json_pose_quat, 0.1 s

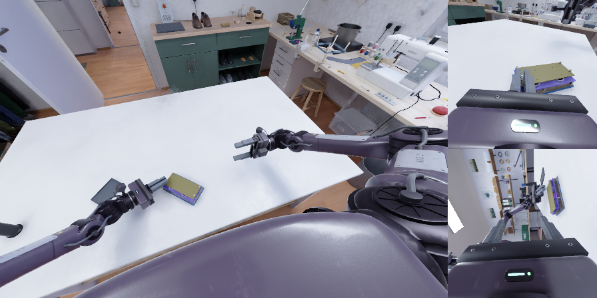R 432 -187 169, 0 100 1, 0 1 -100, 78. L 466 132 56, 42 -87 -23, -90 -44 0, 6. Base. Camera 124 -24 658, 56 -19 -81, -33 -95 0
{"right": {"position": [0.432, -0.187, 0.169], "rotation": [0.710, -0.705, 0.000, -0.001], "gripper": 0.078}, "left": {"position": [0.466, 0.132, 0.056], "rotation": [0.329, 0.666, -0.416, 0.524], "gripper": 0.006}, "base": [0.000, 0.000, 0.000]}

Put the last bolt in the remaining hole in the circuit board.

{"left": {"position": [0.466, 0.132, 0.053], "gripper": 0.004}}
